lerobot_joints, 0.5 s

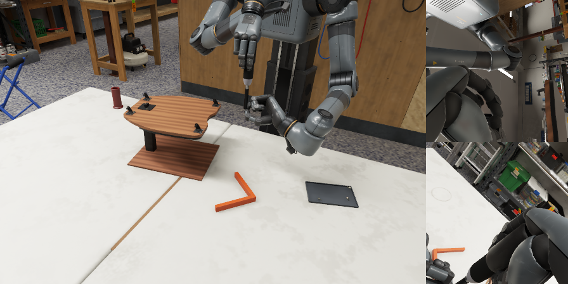R joints 51 3 -51 109 13 -102 52, 484 155 1133, 9 2 -100, 92 39 9, 13, tips 6 32 121, 25 64 124, 6 59 123, -14 43 57. L joints 4 20 10 87 126 -98 -141, 483 154 985, 49 -86 -9, 69 45 -57, 0, tips 18 -40 107, 24 -52 109, 6 -44 66, -13 -42 59. Torso joints 739. Base. Camera 1197 638 1406, -64 -55 -54, -66 75 2
{"right_j1.pos": 51.3, "right_j2.pos": 3.3, "right_j3.pos": -51.3, "right_j4.pos": 109.4, "right_j5.pos": 13.4, "right_j6.pos": -102.0, "right_j7.pos": 51.7, "right_grip.pos": 14, "right_thumb_x.pos": 5.8, "right_thumb_y.pos": 32.0, "right_thumb_z.pos": 121.0, "right_index_x.pos": 25.1, "right_index_y.pos": 64.4, "right_index_z.pos": 123.8, "right_middle_x.pos": 5.6, "right_middle_y.pos": 58.9, "right_middle_z.pos": 123.0, "right_ring_x.pos": -13.5, "right_ring_y.pos": 42.7, "right_ring_z.pos": 56.7, "left_j1.pos": 4.5, "left_j2.pos": 20.0, "left_j3.pos": 9.8, "left_j4.pos": 87.0, "left_j5.pos": 125.7, "left_j6.pos": -98.3, "left_j7.pos": -140.7, "left_grip.pos": 0, "left_thumb_x.pos": 17.6, "left_thumb_y.pos": -40.4, "left_thumb_z.pos": 107.4, "left_index_x.pos": 24.3, "left_index_y.pos": -51.6, "left_index_z.pos": 108.7, "left_middle_x.pos": 5.6, "left_middle_y.pos": -43.9, "left_middle_z.pos": 66.3, "left_ring_x.pos": -13.4, "left_ring_y.pos": -41.8, "left_ring_z.pos": 59.2, "t1.pos": 739.0, "forward.pos": 0.0, "left.pos": 0.0, "turn_left.pos": 0.0}

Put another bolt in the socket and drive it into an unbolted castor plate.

{"right_j1.pos": 51.2, "right_j2.pos": 3.1, "right_j3.pos": -51.1, "right_j4.pos": 109.4, "right_j5.pos": 13.2, "right_j6.pos": -102.1, "right_j7.pos": 51.7, "right_grip.pos": 0, "right_thumb_x.pos": 16.6, "right_thumb_y.pos": 61.8, "right_thumb_z.pos": 109.1, "right_index_x.pos": 24.2, "right_index_y.pos": 46.8, "right_index_z.pos": 116.9, "right_middle_x.pos": 5.6, "right_middle_y.pos": 48.5, "right_middle_z.pos": 117.9, "right_ring_x.pos": -13.3, "right_ring_y.pos": 42.1, "right_ring_z.pos": 56.9, "left_j1.pos": 4.6, "left_j2.pos": 19.7, "left_j3.pos": 9.7, "left_j4.pos": 85.6, "left_j5.pos": 125.2, "left_j6.pos": -98.9, "left_j7.pos": -142.0, "left_grip.pos": 0, "left_thumb_x.pos": 18.4, "left_thumb_y.pos": -42.4, "left_thumb_z.pos": 106.3, "left_index_x.pos": 24.3, "left_index_y.pos": -49.1, "left_index_z.pos": 107.2, "left_middle_x.pos": 5.6, "left_middle_y.pos": -43.8, "left_middle_z.pos": 68.6, "left_ring_x.pos": -13.4, "left_ring_y.pos": -41.3, "left_ring_z.pos": 60.8, "t1.pos": 739.2, "forward.pos": 0.0, "left.pos": 0.0, "turn_left.pos": 0.0}
